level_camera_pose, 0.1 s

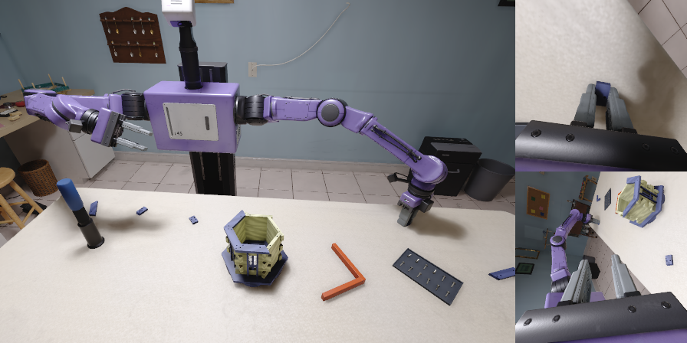R -314 312 618, 94 35 -7, -34 81 -48, 33. L 514 605 608, 0 100 0, 88 0 47, 20. Base. Camera 620, 1 56 83, 100 -1 0
R421578405594535493466581452033 L629651402500600500588500547020 B500500500

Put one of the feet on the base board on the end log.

L629651402500600500588500547000
